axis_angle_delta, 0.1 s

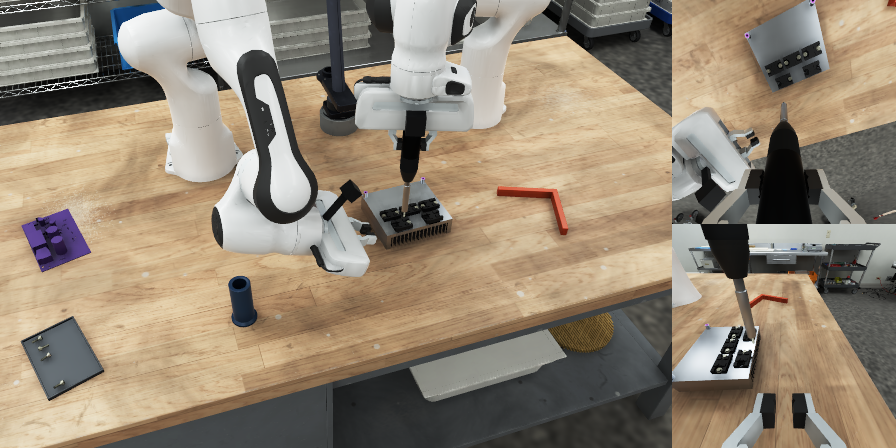R 527 -118 123, 0 95 -33, 100 0 0, 14. L 481 -23 274, 6 -2 -100, 34 94 0, 34. Camera 1307 -427 917, -70 22 -68, 30 95 0

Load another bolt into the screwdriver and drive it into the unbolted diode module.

right position: 0.2 -4.4 0.7; rotation: -1.00 -0.03 0.00 10.6; gripper: 1.1
left position: -2.4 0.0 -1.9; rotation: 0.56 0.74 -0.38 0.2; gripper: 0.0
